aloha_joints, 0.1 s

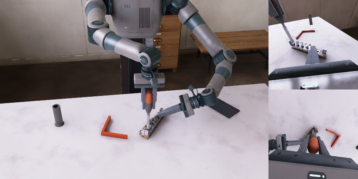R joints 91 -2 -90 46 -87 92 47, 742 40 187, -4 0 -100, 2 -100 0, 35. L joints 43 40 -55 81 -58 58 -81, 629 109 42, 2 -92 -39, -100 -2 0, 0. Torso joints 676. Base. Camera 1829 -33 1032, -82 1 -57, 1 100 -1
[0.751, 0.699, -0.957, 1.411, -1.016, 1.018, -1.413, 0.00, 1.597, -0.039, -1.571, 0.795, -1.525, 1.606, 0.812, 0.27, 0.676, 0.000, 0.000, 0.000]

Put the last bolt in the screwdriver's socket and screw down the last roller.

[0.752, 0.699, -0.964, 1.409, -1.026, 1.017, -1.409, 0.00, 1.597, -0.047, -1.572, 0.781, -1.526, 1.606, 0.806, 0.20, 0.675, 0.000, 0.000, 0.000]
